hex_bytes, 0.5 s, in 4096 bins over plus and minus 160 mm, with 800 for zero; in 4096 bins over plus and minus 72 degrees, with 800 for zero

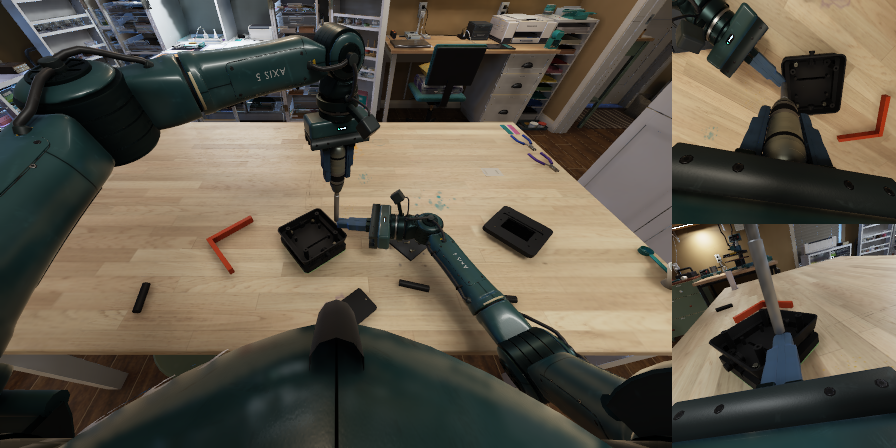R 16 453 409, -98 11 19, 19 -1 98, 0. L 2 297 412, -1 100 0, -94 -1 -34, 33. Base. Head 0 48. Camera 1280, 0 74 67, 100 0 0

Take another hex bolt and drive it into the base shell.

800800800800800800FFF80D808764800800800FFF800800800800800
